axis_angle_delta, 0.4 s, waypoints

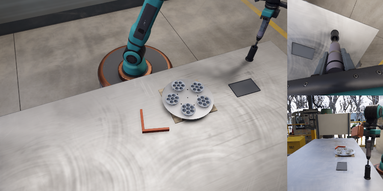R 245 721 234, 3 4 -100, -80 60 0, 32. Base. Camera 1384 87 1046, -63 -1 -78, -2 100 0

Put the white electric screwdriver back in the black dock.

position: 0.0 0.0 -4.9; gripper: 0.1
base: 0.0 0.0 0.0
